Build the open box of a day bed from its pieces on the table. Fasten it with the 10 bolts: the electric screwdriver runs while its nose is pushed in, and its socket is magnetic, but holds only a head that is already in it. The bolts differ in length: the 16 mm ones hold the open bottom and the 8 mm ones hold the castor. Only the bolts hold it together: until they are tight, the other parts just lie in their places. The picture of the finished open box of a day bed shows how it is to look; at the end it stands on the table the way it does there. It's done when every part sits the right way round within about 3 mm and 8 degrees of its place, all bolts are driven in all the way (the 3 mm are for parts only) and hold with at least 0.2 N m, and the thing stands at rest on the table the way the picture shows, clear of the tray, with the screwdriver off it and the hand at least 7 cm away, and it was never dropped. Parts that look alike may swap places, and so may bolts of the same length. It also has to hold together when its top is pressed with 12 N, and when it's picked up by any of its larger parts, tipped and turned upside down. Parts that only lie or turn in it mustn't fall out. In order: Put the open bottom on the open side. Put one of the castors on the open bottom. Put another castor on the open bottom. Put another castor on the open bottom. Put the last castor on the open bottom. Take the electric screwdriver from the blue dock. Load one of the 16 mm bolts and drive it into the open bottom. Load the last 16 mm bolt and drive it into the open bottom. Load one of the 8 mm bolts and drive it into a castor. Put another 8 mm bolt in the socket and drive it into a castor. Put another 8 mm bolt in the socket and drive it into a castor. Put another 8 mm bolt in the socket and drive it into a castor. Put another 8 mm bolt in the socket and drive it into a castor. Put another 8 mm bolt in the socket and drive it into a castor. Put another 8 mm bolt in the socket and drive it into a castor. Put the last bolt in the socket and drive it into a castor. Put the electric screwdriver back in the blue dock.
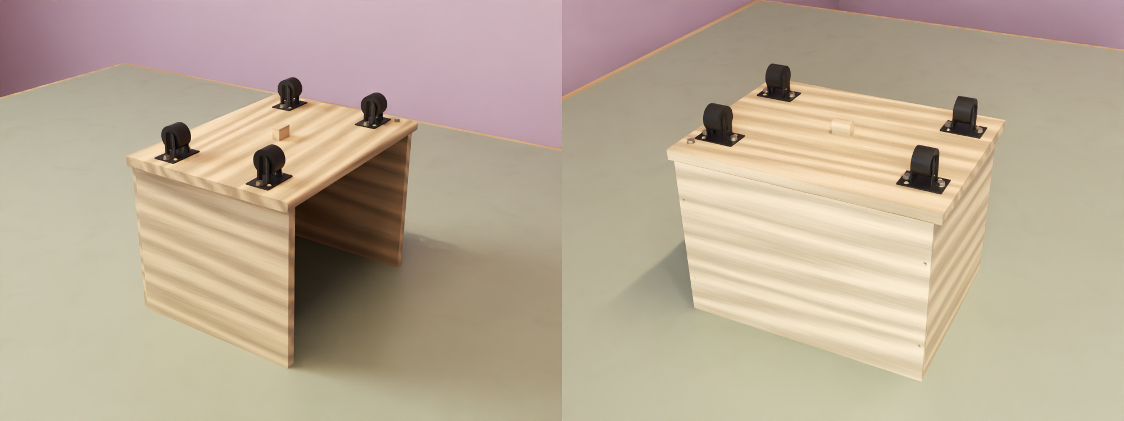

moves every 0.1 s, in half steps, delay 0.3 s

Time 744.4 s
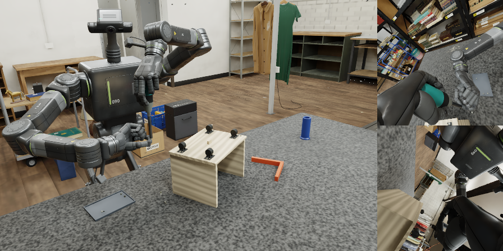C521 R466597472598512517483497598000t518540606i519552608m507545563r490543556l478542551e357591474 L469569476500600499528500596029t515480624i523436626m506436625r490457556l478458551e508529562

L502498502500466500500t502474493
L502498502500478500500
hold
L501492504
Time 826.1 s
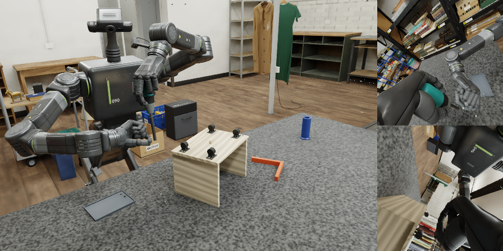C521 R466596472595526516484499599000t518539607i519551608m506545563r490543556l478542551e358592475 L470569473499600496547504588028t515479624i524438626m507434625r490457556l478458551e511536559

L501486504
L501490504
hold
hold
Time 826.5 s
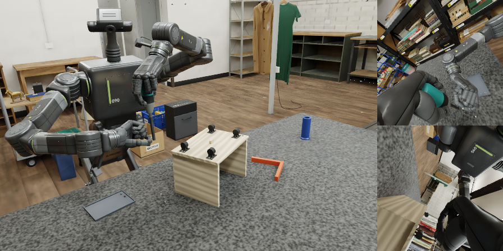C521 R466597472595526516484499599000t518539607i519551608m506545563r490543556l478542551e359593475 L470569473498600496553504585028t515479624i524438626m507434625r490457556l478458551e510538558

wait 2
L501500504
L501504504498502498500
L499504504498512500500
L499500504500526500500
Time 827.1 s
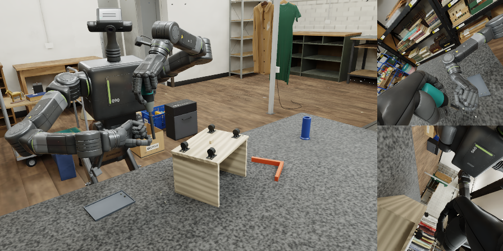C521 R466597472595526516484499599000t518539607i519551608m506545563r490543556l478542551e359593475 L470568473498600496553504585028t515479624i524438626m507434625r490457556l478458551e510538558

L497498505500534500500
L497498505500538500500m498516493
L497496505500538500500
L497496505500538500500
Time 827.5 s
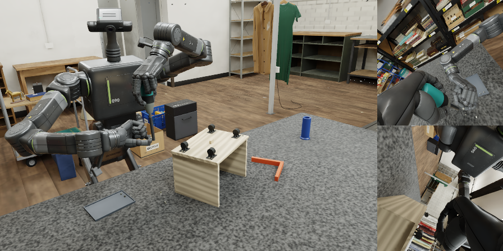C521 R466597472595526516484499599000t518539607i519551608m506545563r490543556l478542551e359593475 L470569472498600496562505578028t515479624i524438626m507434625r490457556l478458551e510540557

L497494507500538500500m500515493
L497494507500538500500
L499496506500528500500
hold
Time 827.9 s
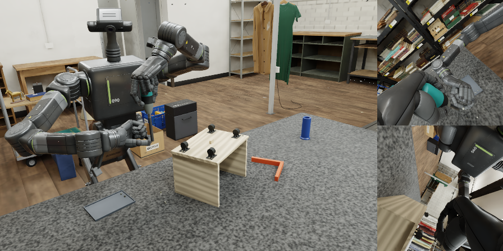C521 R466597472595526516484499599000t518539607i519551608m506545563r490543556l478542551e359593475 L469569471497600496579505561028t515479624i524438626m505434625r490457556l478458551e507543553

L499492504
L499486504
L499484504t500474492
hold
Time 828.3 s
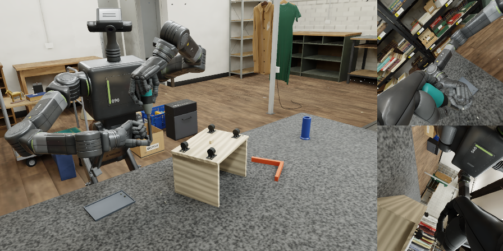C521 R466597472595526516484499599000t518539607i519551608m506545563r490543556l478542551e358593475 L469570470496600497588505547028t515479624i524438626m505434625r490457556l478458551e504545550

hold
hold
hold
hold
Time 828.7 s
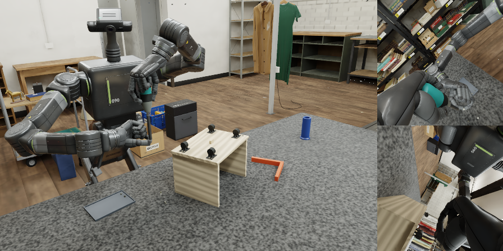C521 R466597472595526516484499599000t518539607i519551608m506545563r490543556l478542551e359593475 L469568470496600497588505548028t515479624i524438626m505434625r490457556l478458551e503544550

Rt501515490 L501492504
L501486504
L501476504
L499470504e483478498
L498468502
L497472503t499475492
L499480504
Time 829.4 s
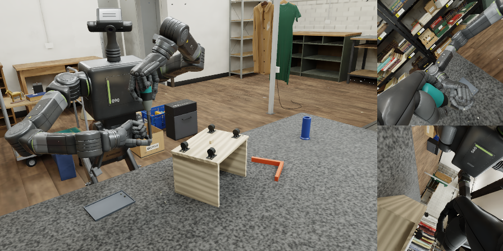C521 R466597472595526516484499599000t517539607i519551608m506545563r490543556l478542551e359593475 L469566470496600497588505548028t515479624i524438626m505434625r490457556l478458551e502543550

hold
hold
hold
hold
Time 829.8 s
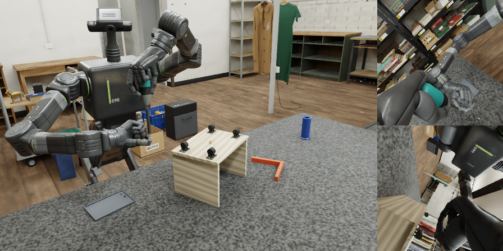C521 R466597472595526516484499599000t517539607i519551608m506545563r490543556l478542551e359592475 L469562470496600497588505548028t515479624i524438626m505434625r490457556l478458551e499539550

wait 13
Ri503486489
hold
hold
hold
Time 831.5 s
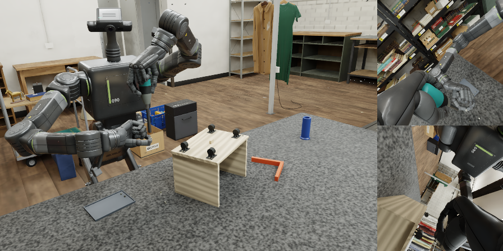C521 R466597472595526516484499599000t517539607i519551608m506545563r490543556l478542551e359592475 L469562470496600497588505548028t515479624i524438626m505434625r490457556l478458551e499539550

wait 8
L499494504
L501490506496500501500
L502486510492500502500
L505484511490500502500
L503484514492500502500
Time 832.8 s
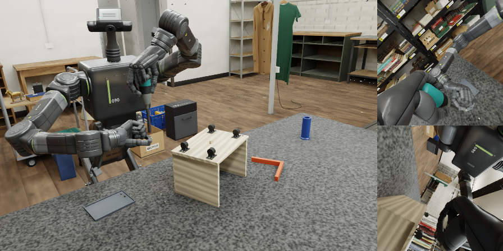C521 R466597472595526516484499599000t517539607i519551608m506545563r490543556l478542551e359592475 L469562470496600497588505548028t515479624i524438626m505434625r490457556l478458551e499539550

hold
hold
hold
hold
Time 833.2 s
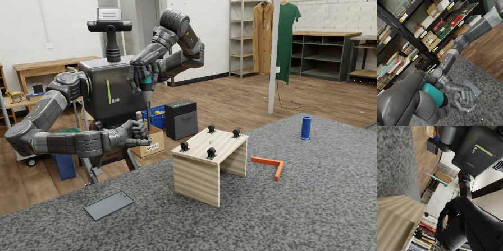C521 R466597472595526516484499599000t517539607i519551608m506545563r490543556l478542551e359592475 L469560471495600492588509547028t515479624i524438626m505434625r490457556l478458551e503539552

hold
hold
Li499508497
hold
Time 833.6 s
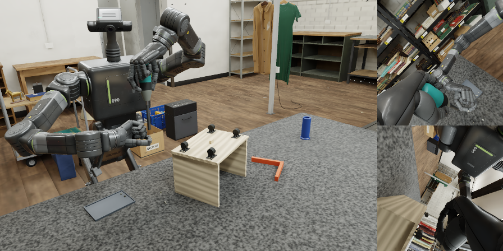C521 R466597472595526516484499599000t517539607i519551608m506545563r490543556l478542551e359592475 L469559471495599491588509547028t515479624i524438626m505434625r490457556l478458551e503539552

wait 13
L501500504
L500510502
L500518500
L498522498
L498522498
L498522500
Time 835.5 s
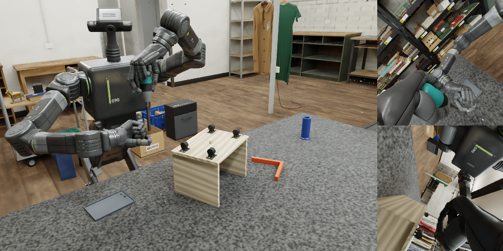C521 R466597472595526516484499599000t517539607i519551608m506545563r490543556l478542551e359592475 L469561471495599491588509547028t515479624i524438625m505434625r490457556l478458551e504540552

L500516502t500474493
L501506504498500500500
hold
hold
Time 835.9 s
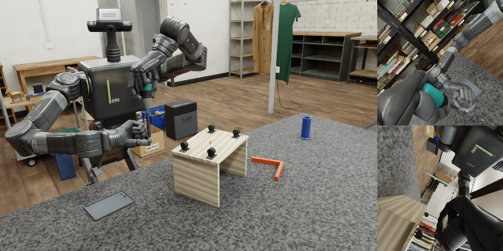C521 R466597472595526516484499599000t517539607i519551608m506545563r490543556l478542551e359592475 L469566470495599491588509547028t515479624i524438625m505434625r490457556l478458551e505543552

hold
hold
hold
hold
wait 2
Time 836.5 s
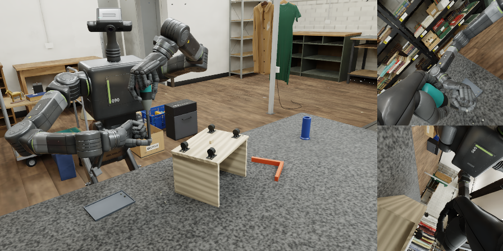C521 R466597472595526516484499599000t517539607i519551608m506545563r490543556l478542551e359592475 L469567470494599491588509547028t515479624i524438625m505434625r490457556l478458551e506544552

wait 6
Lm501515493
hold
hold
Lm499515494
hold
hold
L502498508
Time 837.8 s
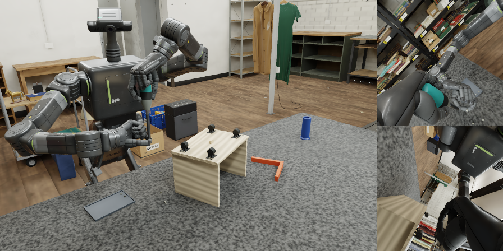C521 R466597472595526516484499599000t517539607i519551608m506545563r490543556l478542551e359592475 L469567470494599491588509547028t514479624i524438625m508434625r490457556l478458551e506544552

L503500512
L503500514e510498508
L501500514t501474492
L500500508
L499500504
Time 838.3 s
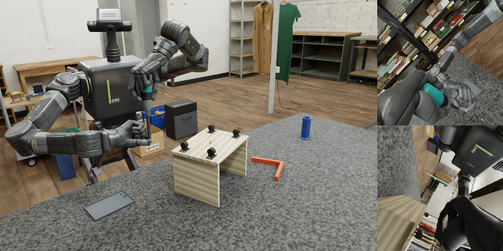C521 R466597472595526516484499599000t517539607i519551608m506545563r490543556l478542551e359592475 L469567471495599491588509547028t514479624i524438625m508434625r490457556l478458551e507544552

L500502502
L500504502
hold
L500500502
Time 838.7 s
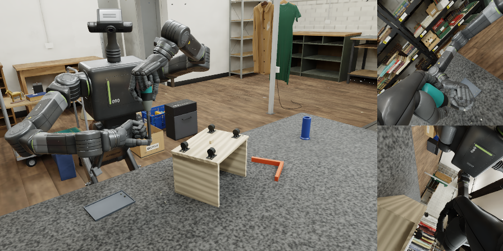C521 R466596472595526516484499599000t517539607i519551608m506545563r490543556l478542551e358593475 L469568472495599491588509547028t515479624i524438625m508434625r490457556l478458551e508544553

L500500502
L500502502t502474492
L500502500
L501494504
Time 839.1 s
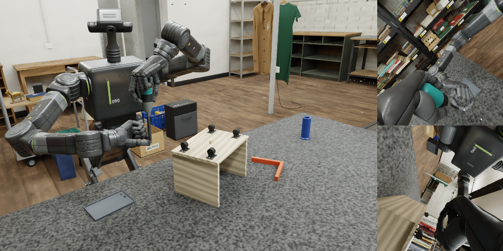C521 R466597472595526516484499599000t518539607i519551608m506545563r490543556l478542551e358593475 L469569471495599491588509547028t515479624i524438625m508434625r490457556l478458551e508545553

hold
R501496504
Lt501474493
hold
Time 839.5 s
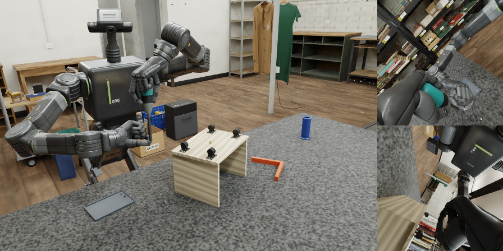C521 R466597472595526516484499599000t518539607i519551608m506545563r490543556l478542551e358593475 L469569471495599491588509547028t515479624i524438625m507434625r490457556l478458551e508545553

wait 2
L499498504m498515493
L499500504
L499500504500490500500
L498500502500476500500
L498498502498466500500
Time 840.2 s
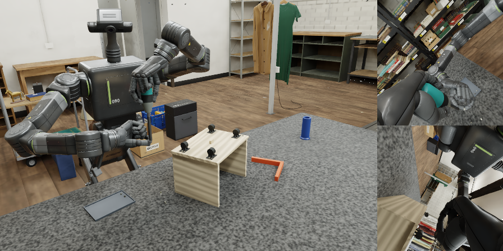C521 R466597472595526516484499599000t518539607i519551608m506545563r490543556l478542551e358593475 L469569471495599491588509547028t515480624i524438625m507435625r490457556l478458551e508545553

L500496502498462500500i498508498
L500496502498462500500
L502494502500462500500
L500494502500462500500e506474517
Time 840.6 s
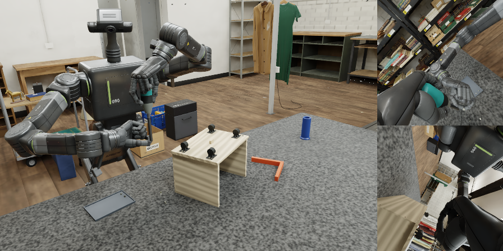C521 R466597472595526516484499599000t518539607i519551608m506545563r490543556l478542551e358593475 L469570472496599491581509558028t515479624i524438625m506435625r490457556l478458551e510544555

L502494502500462500500
L500496502498472500500
hold
L500492502500496500500
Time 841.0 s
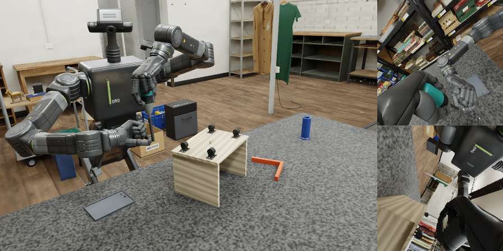C521 R466597472595526516484499599000t517539607i519551608m506545563r490543556l478542551e358593475 L469570473499599490564508577028t515479624i524438626m506435625r490457556l478458551e513541559

R500498502 L501486504
hold
L499490504
hold
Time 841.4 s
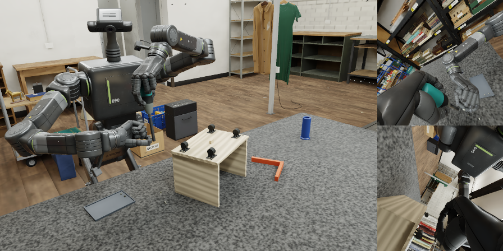C521 R466597472595526516484499599000t517539607i519551608m506545563r490543556l478542551e359593475 L469570474500599490553509584028t515479624i524438626m506435625r490457556l478458551e513539560

hold
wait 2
L501498504
L501502504
L503504503500490500500t500474492
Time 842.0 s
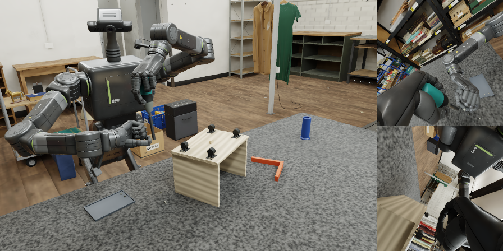C521 R466597472595526516484499599000t517539607i519551608m506545563r490543556l478542551e359593475 L469569474500600490553508584028t515479624i524438626m506435625r490457556l478458551e513538560

L503502503500474500500
L502496502498462500500e492468512
L500494502498456500500
L502494502500456500500
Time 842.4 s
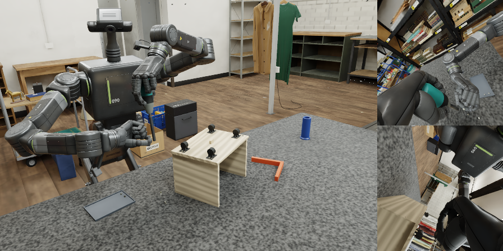C521 R466597472595526516484499599000t517539607i519551608m506545563r490543556l478542551e359593475 L469570474500600490550508586028t515479624i524438626m506435625r490457556l478458551e513538560

L502494502500458498500
L502496502500458498500
L500496502500458500500
L500494502500466500500
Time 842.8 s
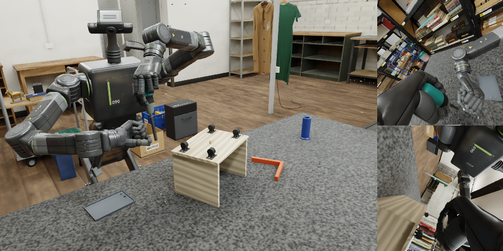C521 R466597472595526516484499599000t517539607i519551608m506545563r490543556l478542551e358594475 L468570475503600491524508597028t515479624i524438626m506434625r490457556l478458551e511532563

hold
L501494504
L501488504
L501486504
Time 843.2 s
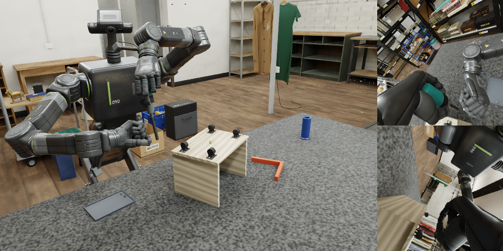C521 R466597472595526516484499599000t517539607i519551608m506545563r490543556l478542551e358593475 L467570476506600492500508600028t515479624i524438626m506434625r490457556l478458551e507527563

hold
hold
Ri503486490
L501494504
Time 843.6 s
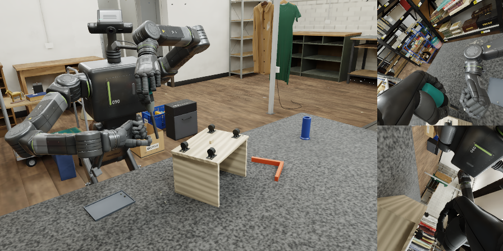C521 R466597472595526516484499599000t517539607i519551608m506545563r490543556l478542551e358594475 L467569476506599492499508600028t515479624i524438626m506434625r490457556l478458551e506526562

hold
L501498504
L501504504
L501506504500510500500e506504501
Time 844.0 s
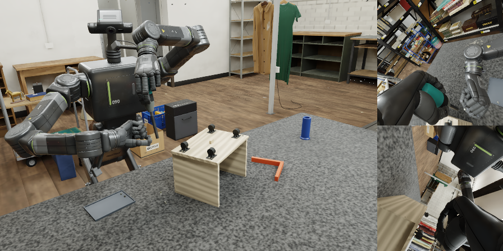C521 R466597472595526516484499599000t517539607i519551608m506545563r490543556l478542551e358594475 L467569476506599492499508600028t515479624i524438626m506434625r490457556l478458551e506526562

L499502504500524500500
L499496504500536500500
L497496505500542500500
L499496504500544500500
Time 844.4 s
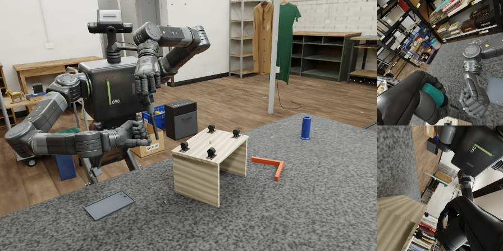C521 R466597472595526516484499599000t517539607i519551608m506545563r490543556l478542551e358593475 L468570476506599492503508600028t515479624i524438626m506434625r490457556l478458551e507527563

L497496507500544502500
L499496506498544502500i498508497
L499496506498544500500
L501496506500534500500
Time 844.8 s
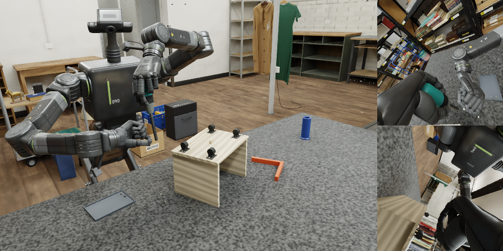C521 R466597472595526516484499599000t517539607i519551608m506545563r490543556l478542551e359593475 L468570475503600491530508595028t515479624i524438626m506434625r490457556l478458551e511532562

L499498504
L499492504
L499486504t500474493e496490501
Re502500500 L499484504
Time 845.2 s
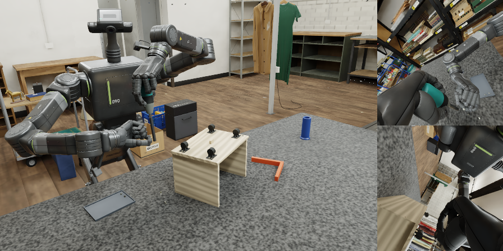C521 R466597472595526516484499599000t517539607i519551608m506545563r490543556l478542551e358593475 L469570474500599490553508584028t515479624i523438625m506434625r490457556l478458551e513538560

L499488504e496492501
L501500504500500500500
hold
hold
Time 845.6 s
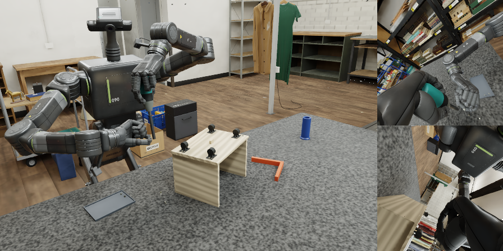C521 R466597472595526516484499599000t517539607i519551608m506545563r490543556l478542551e358592475 L469568474500599490553509584028t515479624i523438625m506434625r490457556l478458551e513537560

hold
L501496504
L500502502
L499504504500508500500
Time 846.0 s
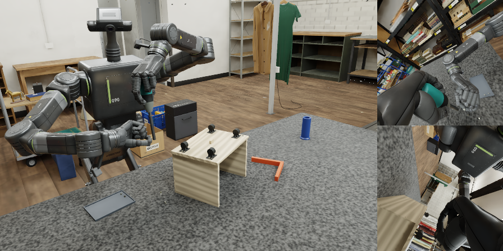C521 R466597472595526516484499599000t517539607i519551608m506545563r490543556l478542551e359592475 L469569474500599490553509584028t515479624i523438625m506434625r490457556l478458551e513537560

L499502504500522500500
L499498506500532500500
L501496506498538500500
L499496506498538500500
L499496506500538500500
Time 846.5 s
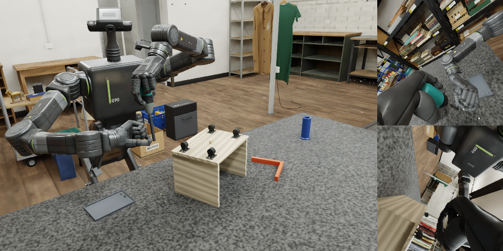C521 R466597472595526516484499599000t517539607i519551608m506545563r490543556l478542551e359592475 L469570473499600490558508581028t515479624i523438625m506434625r490457556l478458551e513539560

L497496507500538500500
L499496506500538500500
L499496506500530500500m500515494
L499496504500518500500
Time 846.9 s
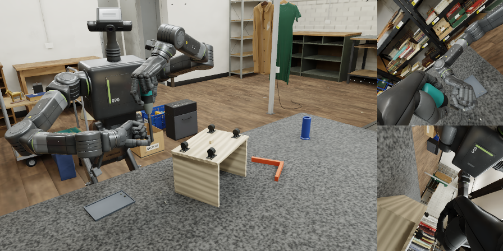C521 R466597472595526516484499599000t517539607i519551608m506545563r490543556l478542551e359592475 L469570472497599490576509564028t515479624i523438625m506435625r490457556l478458551e512544557

L499494504
L499488504
L499486504
L498488502
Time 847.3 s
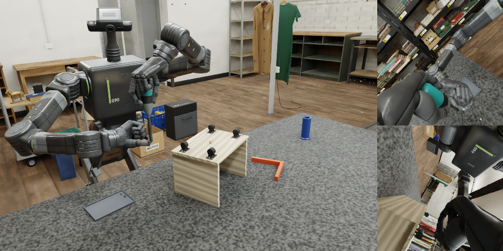C521 R466597472595526516484499599000t517539607i519551608m506545563r490543556l478542551e358592475 L469570471495599491587509548028t514480624i523438625m506435625r490457556l478458551e508546553

hold
hold
hold
hold
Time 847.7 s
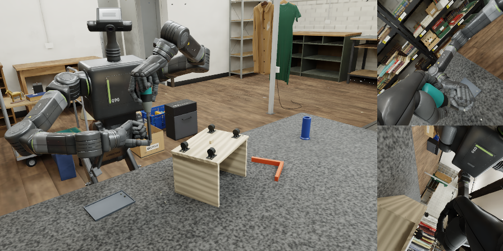C521 R466597472595526516484499599000t517539607i519551608m506545563r490543556l478542551e358592475 L469569471495599491588509547028t514480624i523438625m507435625r490457556l478458551e508545553

L501492504
L501486504
L501478504t500474492
L499472504
L499470504e487478499
Re502506498 L499470504
